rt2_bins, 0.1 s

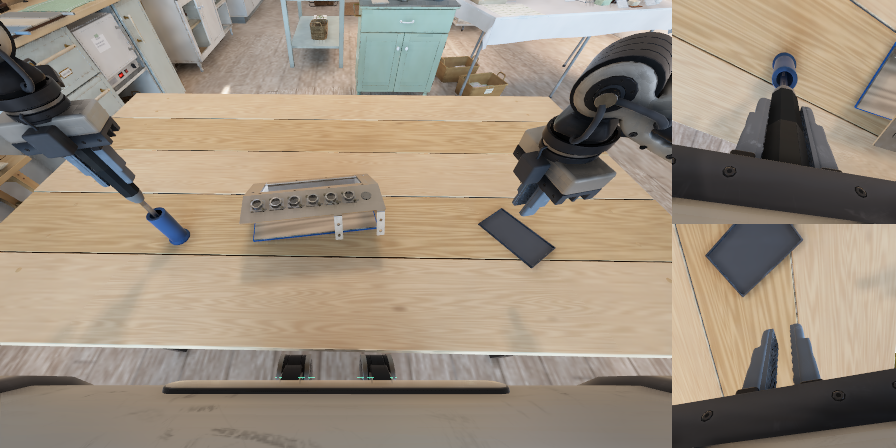R 371 -334 182, 2 -21 -98, -100 -8 0, 14. L 415 395 206, 0 0 -100, 23 -97 0, 28. Base. Head 0 55. Camera 112 0 491, 57 0 -82, 0 -100 0

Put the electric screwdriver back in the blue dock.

0 128 128 128 128 128 128 222 129 128 119 128 128 128 254 128 128 128 128 128
